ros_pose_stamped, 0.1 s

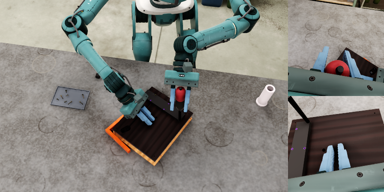R 626 -161 826, 42 58 -69, 81 -58 1, 11. L 674 -72 988, 80 -17 -58, -28 -95 -10, 34. Base. Camera 1154 -239 1830, -54 6 -84, 10 100 0
right_pose: {position: {x: 0.6263, y: -0.1610, z: 0.8257}, orientation: {x: -0.817, y: -0.423, z: -0.349, w: 0.176}}
right_gripper: {position: 0.0110}
left_pose: {position: {x: 0.6741, y: -0.0716, z: 0.9882}, orientation: {x: 0.875, y: -0.150, z: 0.459, w: 0.019}}
left_gripper: {position: 0.0338}
base: {forward: 0.0000, left: 0.0000, turn_left: 0.000}

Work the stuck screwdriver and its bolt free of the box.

right_pose: {position: {x: 0.6245, y: -0.1625, z: 0.8109}, orientation: {x: -0.822, y: -0.425, z: -0.337, w: 0.173}}
left_pose: {position: {x: 0.6735, y: -0.0749, z: 0.9877}, orientation: {x: 0.874, y: -0.151, z: 0.461, w: 0.017}}
left_gripper: {position: 0.0103}
base: {forward: 0.0000, left: -0.0001, turn_left: 0.000}
